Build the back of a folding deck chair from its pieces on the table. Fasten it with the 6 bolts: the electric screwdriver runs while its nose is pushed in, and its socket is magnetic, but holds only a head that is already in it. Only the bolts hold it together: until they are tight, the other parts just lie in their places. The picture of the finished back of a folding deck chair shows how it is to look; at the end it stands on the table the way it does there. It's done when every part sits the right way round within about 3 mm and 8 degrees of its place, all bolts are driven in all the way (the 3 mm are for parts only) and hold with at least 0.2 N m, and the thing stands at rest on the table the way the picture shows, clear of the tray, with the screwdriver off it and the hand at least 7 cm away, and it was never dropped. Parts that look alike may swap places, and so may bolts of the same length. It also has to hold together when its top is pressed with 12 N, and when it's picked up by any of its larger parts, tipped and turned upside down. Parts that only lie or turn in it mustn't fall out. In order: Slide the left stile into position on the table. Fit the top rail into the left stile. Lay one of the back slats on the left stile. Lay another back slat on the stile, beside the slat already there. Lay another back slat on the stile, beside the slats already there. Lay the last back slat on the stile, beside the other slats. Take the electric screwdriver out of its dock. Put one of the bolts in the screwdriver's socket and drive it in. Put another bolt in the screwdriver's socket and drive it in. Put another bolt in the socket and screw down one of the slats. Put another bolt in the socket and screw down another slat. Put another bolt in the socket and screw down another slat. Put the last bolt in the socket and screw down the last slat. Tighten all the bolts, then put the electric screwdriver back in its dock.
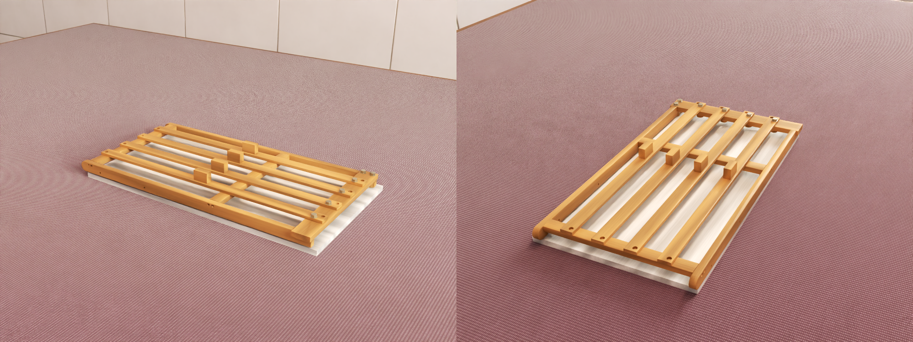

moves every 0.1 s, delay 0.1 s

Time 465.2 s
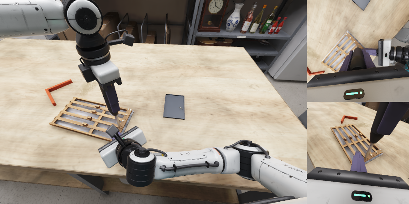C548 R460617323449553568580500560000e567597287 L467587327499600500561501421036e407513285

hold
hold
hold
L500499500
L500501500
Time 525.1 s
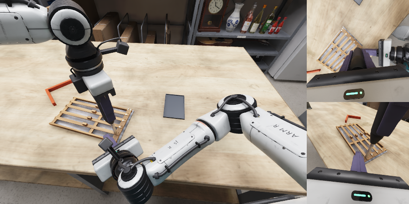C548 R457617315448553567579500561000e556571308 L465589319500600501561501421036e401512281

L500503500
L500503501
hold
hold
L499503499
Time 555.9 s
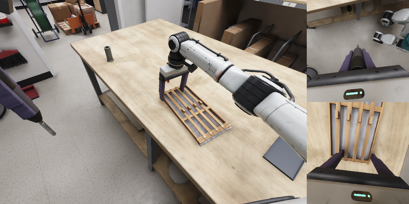C548 R525622376501600500412501452108e566560313 L426564305500600500561500421036e376511251

hold
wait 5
R500500500500500500503
hold
hold
hold
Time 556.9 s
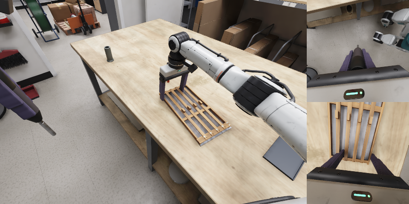C548 R525622376501600500412501452107e566560313 L426564305500600500561500421036e376511251

R500500500500500500497
hold
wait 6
R500500500500500500503
hold
hold
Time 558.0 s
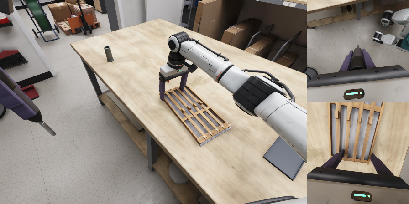C548 R525622376501600500412501452105e566560313 L426564305500600500561500421036e376511251

hold
R500500500500500500497
hold
hold
hold
hold
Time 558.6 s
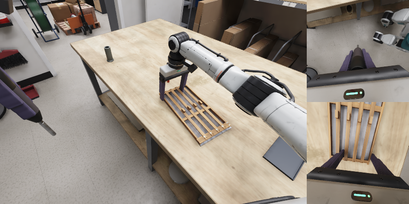C548 R525622376501600500412501452105e565560313 L426564305500600500561500421036e376511251

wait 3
R501499500500500500503
hold
hold
R500500500
R500500500500500500497
hold
hold
R500500499500500500503
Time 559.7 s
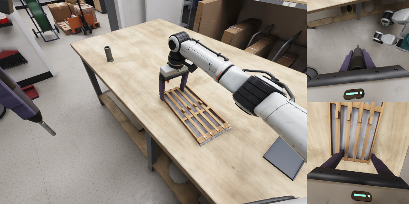C548 R525622376501600500412501452106e565560313 L426564305500600500561500421036e376511251

hold
hold
hold
hold
R500498500
R500496500
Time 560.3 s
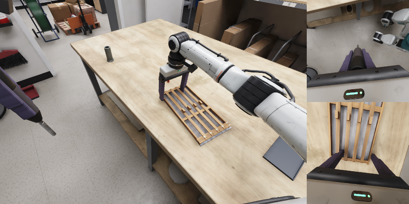C548 R525622376501600500412501452111e566560313 L426564305500600500561500421036e376511251

R500492500
R501488500500500500497
R501483500
R500480500
R500476500
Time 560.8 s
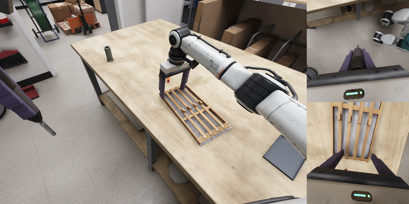C548 R525616376501600500412501452110e566557313 L426564305500600500561500421036e376511251

R500473500500500500497
R500478500
R500485500499500500497
R500493500
R500498500500500500497
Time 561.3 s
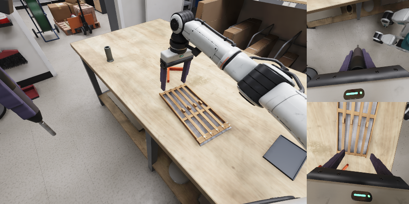C548 R525605376501600500412500452102e566552315 L426564305500600500561500421036e376511251

hold
R500500500500500500497
hold
R500500500500500500497
hold
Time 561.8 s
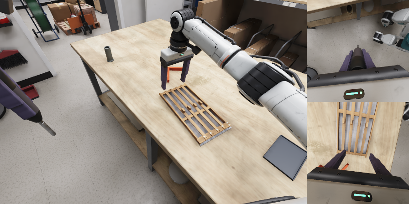C548 R525605376501600500412500452093e566552315 L426564305500600500561500421036e376511251

R502500499500501500497 L501499501 B500500496
R507500499 L504499503500501500500 B500500486
R516500498500503500497 L509498507500503500500 B500500475
R523500497500504501500 L514498511500504500500 B500500464
R525500496500504501497e526503496 L515499512500505500500 B500500454
